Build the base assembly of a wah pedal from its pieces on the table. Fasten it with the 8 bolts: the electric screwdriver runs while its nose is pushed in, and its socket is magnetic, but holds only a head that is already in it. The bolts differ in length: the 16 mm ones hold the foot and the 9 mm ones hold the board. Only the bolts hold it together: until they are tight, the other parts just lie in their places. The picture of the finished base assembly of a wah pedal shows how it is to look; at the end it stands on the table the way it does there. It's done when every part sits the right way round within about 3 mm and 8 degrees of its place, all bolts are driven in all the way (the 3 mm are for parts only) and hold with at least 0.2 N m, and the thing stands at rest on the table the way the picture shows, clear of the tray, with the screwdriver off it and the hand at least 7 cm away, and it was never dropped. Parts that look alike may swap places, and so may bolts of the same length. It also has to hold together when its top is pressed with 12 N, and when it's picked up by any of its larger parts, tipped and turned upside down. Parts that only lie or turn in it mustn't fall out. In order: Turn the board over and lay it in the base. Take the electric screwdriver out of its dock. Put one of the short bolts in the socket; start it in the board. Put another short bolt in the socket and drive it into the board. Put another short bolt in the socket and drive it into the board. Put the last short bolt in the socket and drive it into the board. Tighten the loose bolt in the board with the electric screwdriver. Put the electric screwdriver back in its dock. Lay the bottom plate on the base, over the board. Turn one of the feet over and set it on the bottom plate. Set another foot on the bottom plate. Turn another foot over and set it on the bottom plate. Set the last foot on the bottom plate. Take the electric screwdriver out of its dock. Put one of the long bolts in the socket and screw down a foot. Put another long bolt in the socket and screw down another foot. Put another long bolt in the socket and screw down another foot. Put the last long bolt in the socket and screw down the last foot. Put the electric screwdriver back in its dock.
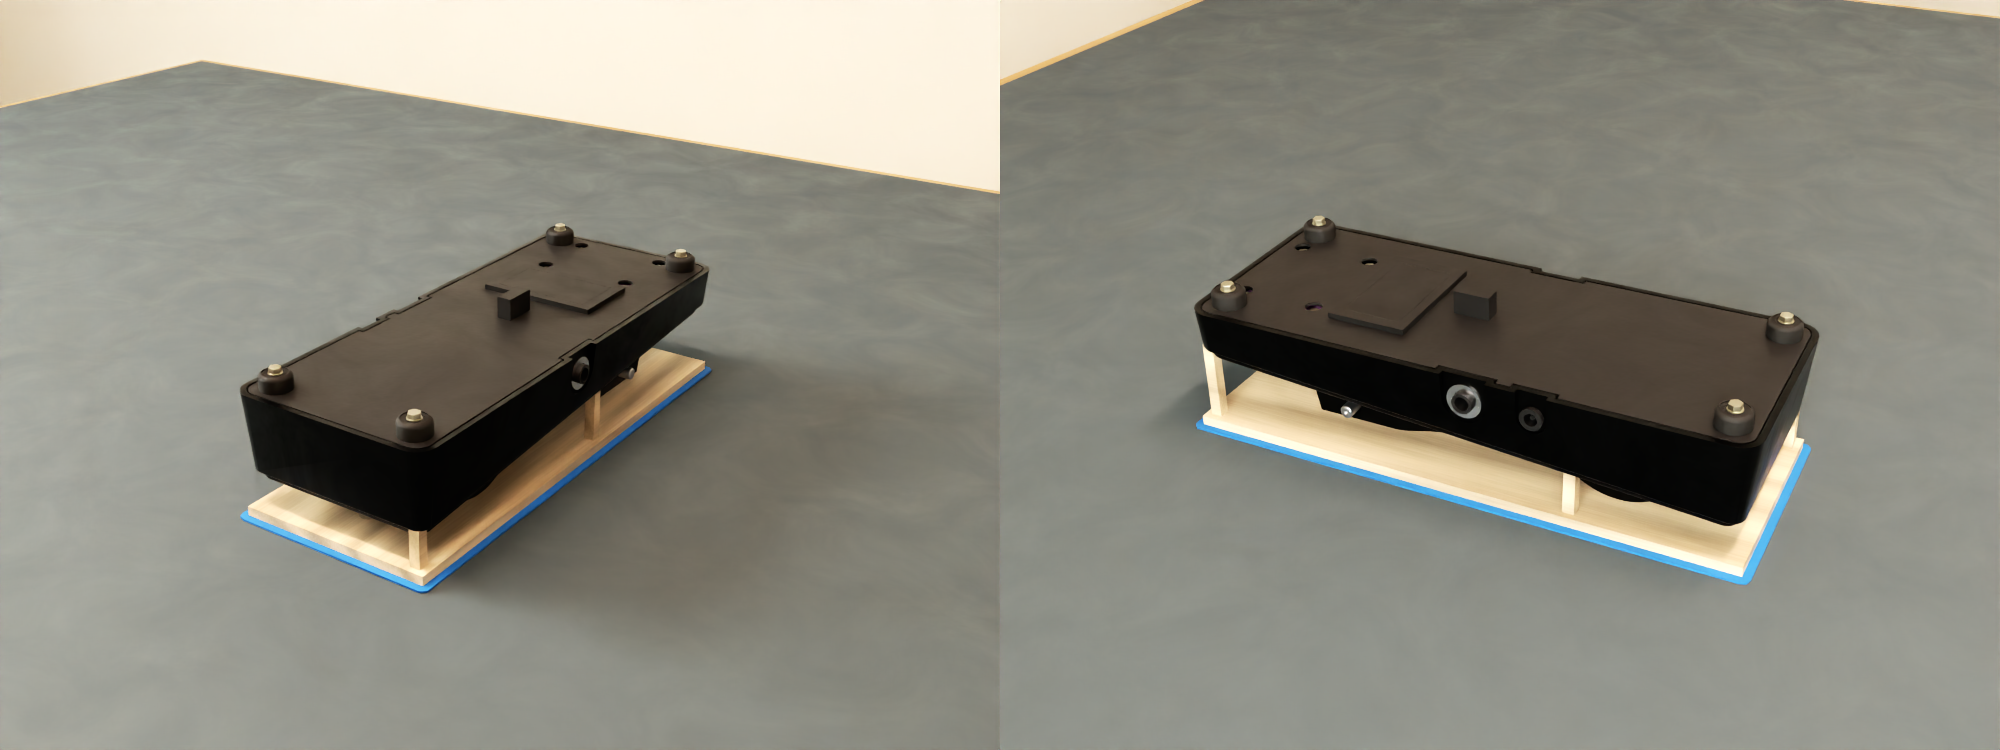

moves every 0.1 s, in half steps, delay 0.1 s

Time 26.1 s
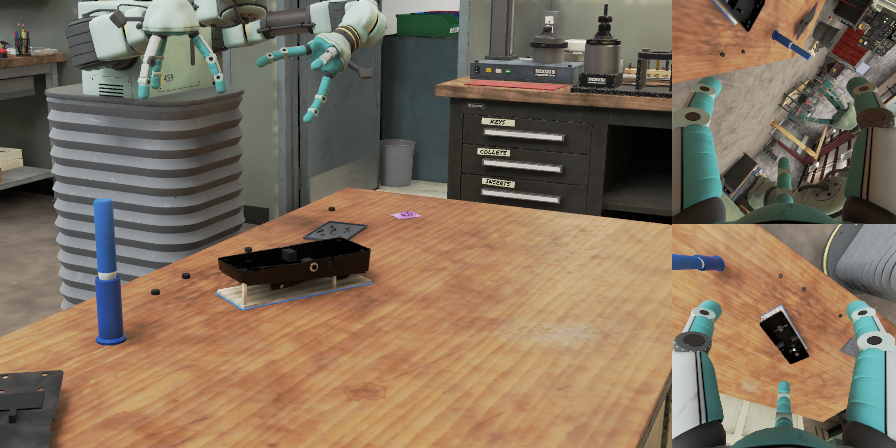C515 R430548671500600500547500588142t500418647i571541647m429541647e453510733 L483550721444535425563459434142t500582647i571459647m429459647e509526836

L581478471497436582500e512556527
L592492480499438580500
L597502490502440574500e508544525
L595522498504444571500
L588530505507450563500
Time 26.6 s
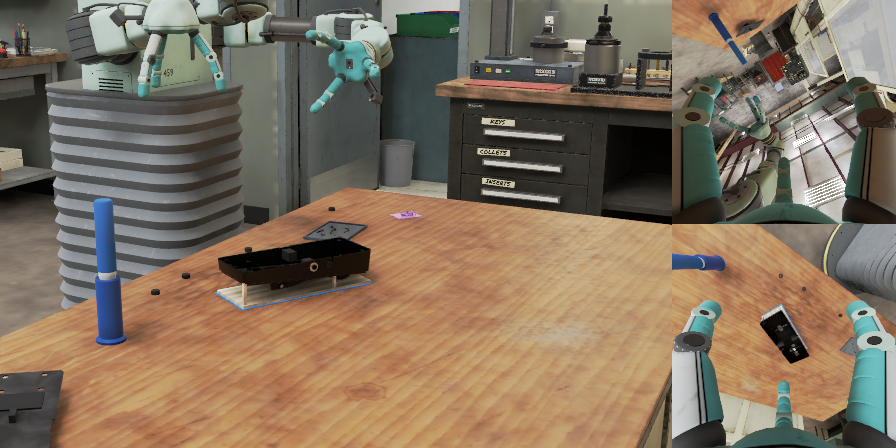C515 R429548672500600500547500588142t500418647i571541647m429541647e454511733 L504548716471509405596508472142t500582647i571459647m429459647e512537842

L580528509507456557500
L569530512508462547500
L555532513507468539500
L541528511505476531500
L527520510504484520500
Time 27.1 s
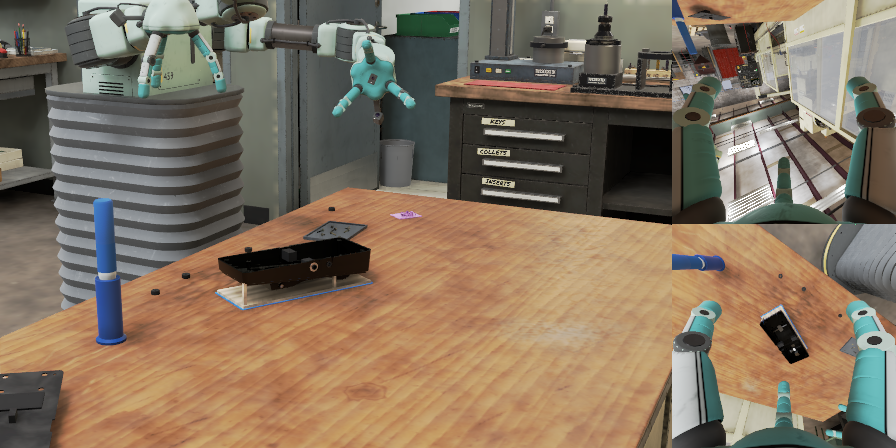C515 R429548672500600500547500588142t500418647i571541647m429541647e453510733 L519556718496509400590543500142t500582647i571459647m429459647e512543846

L515508507501490512500
hold
hold
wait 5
L500498502
L506500504502496502500
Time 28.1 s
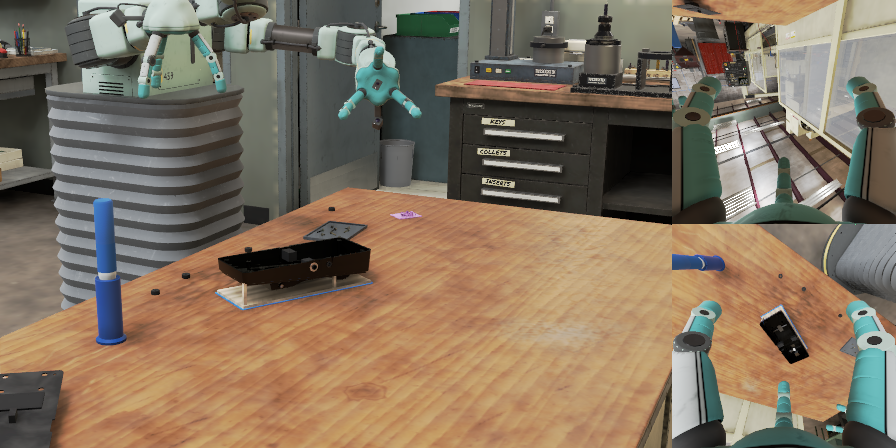C515 R430548671500600500547500588142t500418647i571541647m429541647e453510733 L522557718499509400588548504142t500582647i571459647m429459647e512544847

L515504507503492506500
L527510510505484510500
L541516515507478517500
L550526520510470521500e502504504
L560536529512464525500
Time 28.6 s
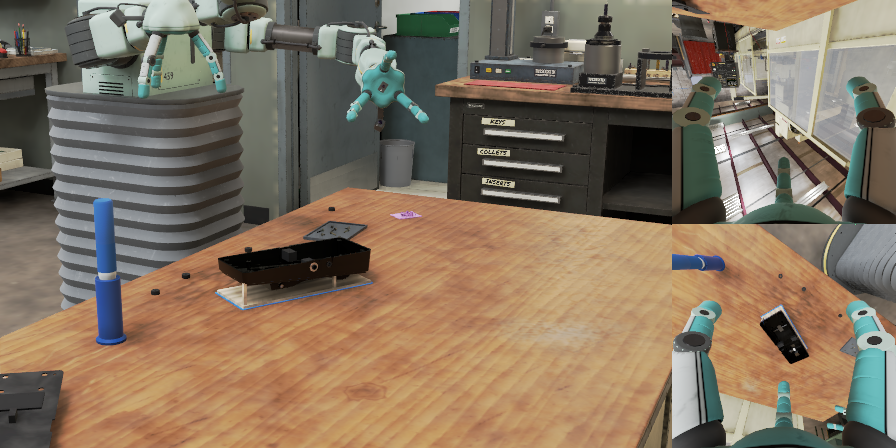C515 R430548671500600500547500588142t500418647i571541647m429541647e453510733 L529560720510514401582555516142t500582647i571459647m429459647e512543848

L565548538516460529500
L570556548519456534500e501500510
L569568560525452536500
R498498502 L564584574529450539500e501502512
L557596587535448541500e501506514
